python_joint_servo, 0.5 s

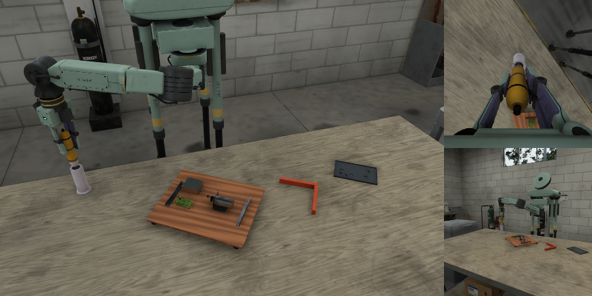R joints 11 109 82 100 70 94 19, 446 -443 193, 1 0 -100, -74 67 -1, 29. Torso joints 619. Base. Camera 1392 -207 779, -78 22 -58, 28 96 -1
arm.servo_j([0.192, 1.909, 1.435, 1.741, 1.229, 1.640, 0.334])
arm.gripper.move(0.029)
torso.move(0.619)
base.move(0.000, 0.000, 0.000)

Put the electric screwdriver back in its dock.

arm.servo_j([0.191, 1.884, 1.464, 1.762, 1.258, 1.610, 0.326])
arm.gripper.move(0.000)
